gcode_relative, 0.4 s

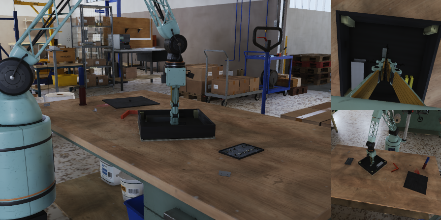R 634 -242 49, 0 0 -100, -57 -82 0, 6. Base. Camera -323 -1336 419, 62 75 -22, 77 -64 0

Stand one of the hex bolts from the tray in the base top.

G91 G1 X-0.3 Y0.2 Z-5.3 A0.0 B0.0 C0.0 S0.0
